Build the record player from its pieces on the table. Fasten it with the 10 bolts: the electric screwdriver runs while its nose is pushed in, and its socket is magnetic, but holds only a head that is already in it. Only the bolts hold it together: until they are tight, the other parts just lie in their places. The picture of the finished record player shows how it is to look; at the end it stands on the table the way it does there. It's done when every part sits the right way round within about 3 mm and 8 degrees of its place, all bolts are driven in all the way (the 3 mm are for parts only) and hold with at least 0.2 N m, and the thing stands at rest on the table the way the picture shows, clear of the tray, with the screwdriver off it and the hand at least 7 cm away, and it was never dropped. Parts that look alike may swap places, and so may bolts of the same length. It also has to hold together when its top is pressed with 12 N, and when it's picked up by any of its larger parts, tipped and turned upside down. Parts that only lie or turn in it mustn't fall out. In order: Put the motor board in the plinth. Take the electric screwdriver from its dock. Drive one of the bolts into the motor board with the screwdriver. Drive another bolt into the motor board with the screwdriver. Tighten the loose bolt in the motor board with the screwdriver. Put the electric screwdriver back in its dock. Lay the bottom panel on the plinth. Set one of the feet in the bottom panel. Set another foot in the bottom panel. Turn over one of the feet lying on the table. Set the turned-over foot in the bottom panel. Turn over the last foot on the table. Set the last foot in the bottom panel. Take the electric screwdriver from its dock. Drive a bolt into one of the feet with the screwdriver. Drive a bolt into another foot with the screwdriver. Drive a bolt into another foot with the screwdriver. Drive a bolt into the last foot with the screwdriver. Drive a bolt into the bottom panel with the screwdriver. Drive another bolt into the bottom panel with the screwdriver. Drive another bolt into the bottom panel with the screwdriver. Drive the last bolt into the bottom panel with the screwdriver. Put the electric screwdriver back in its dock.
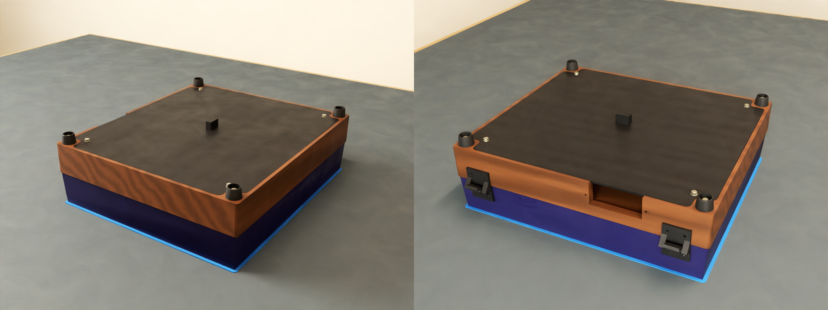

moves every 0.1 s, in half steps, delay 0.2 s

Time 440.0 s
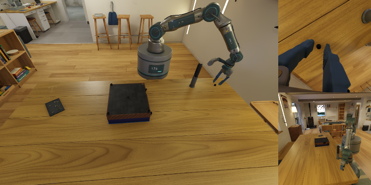C541 R674668477479598503427482566032e627539507

hold
hold
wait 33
R498496501500500500490
R500502503503500500500
R504508505504500502500
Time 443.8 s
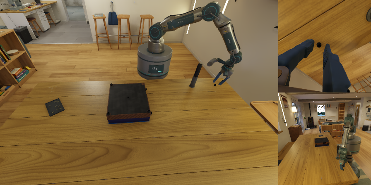C541 R674667477485598512426481564032e624537503

R504516505504500505500
R505522506504500505500
R502522503
R500522503
R497516502
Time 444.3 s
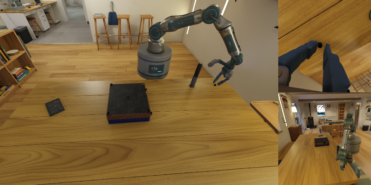C541 R675670478483597515426477564022e626542502

R497512502
hold
hold
hold
hold
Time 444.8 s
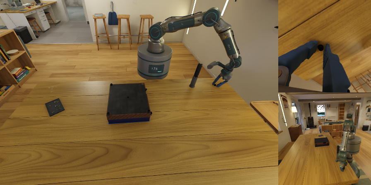C541 R675675478483597515426477564022e627545501

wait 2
R498500501
R497504502
R497504502
R498502501
R500504503
R498496501
